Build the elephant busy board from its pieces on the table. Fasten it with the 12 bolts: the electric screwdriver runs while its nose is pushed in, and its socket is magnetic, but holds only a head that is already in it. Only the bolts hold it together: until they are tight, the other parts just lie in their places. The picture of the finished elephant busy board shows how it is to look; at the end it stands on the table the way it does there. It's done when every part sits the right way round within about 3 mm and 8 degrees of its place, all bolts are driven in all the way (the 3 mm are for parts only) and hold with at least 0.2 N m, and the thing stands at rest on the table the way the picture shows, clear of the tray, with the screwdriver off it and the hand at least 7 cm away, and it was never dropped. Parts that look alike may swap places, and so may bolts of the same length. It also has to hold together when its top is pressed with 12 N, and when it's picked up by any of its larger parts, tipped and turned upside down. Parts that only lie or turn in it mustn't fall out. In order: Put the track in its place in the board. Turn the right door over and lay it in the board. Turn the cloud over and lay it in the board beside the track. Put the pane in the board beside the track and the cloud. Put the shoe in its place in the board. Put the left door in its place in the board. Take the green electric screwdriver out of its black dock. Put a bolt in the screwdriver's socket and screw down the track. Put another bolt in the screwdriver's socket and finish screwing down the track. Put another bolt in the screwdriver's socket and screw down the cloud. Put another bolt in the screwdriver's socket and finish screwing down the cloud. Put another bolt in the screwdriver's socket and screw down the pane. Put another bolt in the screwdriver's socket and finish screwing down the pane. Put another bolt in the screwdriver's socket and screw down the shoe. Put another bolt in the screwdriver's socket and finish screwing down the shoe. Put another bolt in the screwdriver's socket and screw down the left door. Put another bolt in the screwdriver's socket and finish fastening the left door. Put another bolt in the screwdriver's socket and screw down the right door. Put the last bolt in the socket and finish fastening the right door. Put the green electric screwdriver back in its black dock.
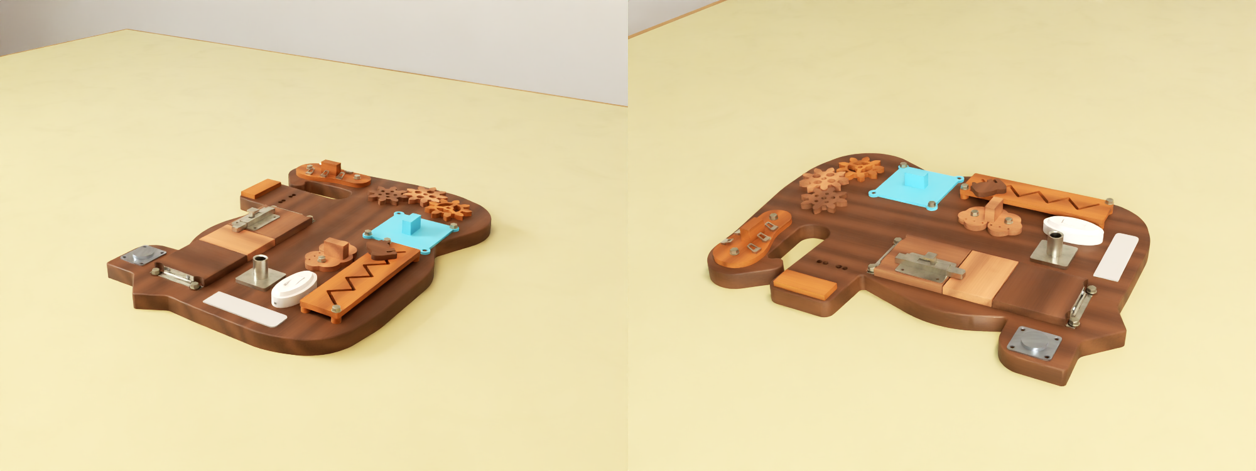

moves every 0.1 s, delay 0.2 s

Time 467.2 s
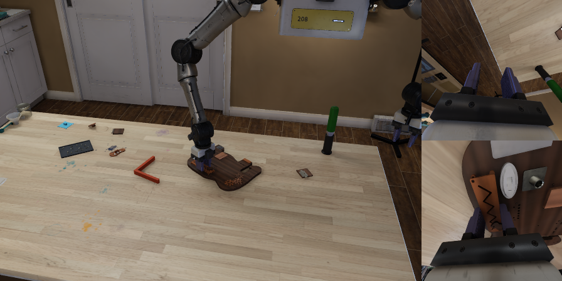C533 R491753591501600499572500569031e475637632 L671690543500600500429500570042e740605565

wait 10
R500500501
R499500501
hold
hold
hold
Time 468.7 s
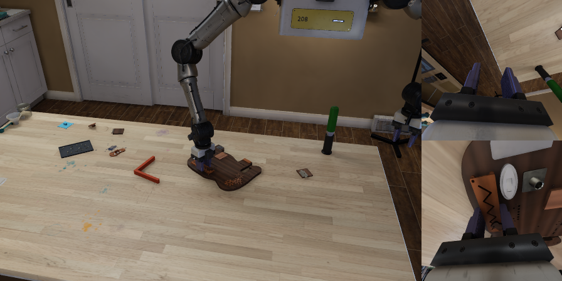C533 R490753591501600499572500569031e475637632 L671690543500600500429500570042e740605565

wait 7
R500500500500500500515
R500500500500500500507
hold
hold
hold
hold
hold
R500497500
R500494501
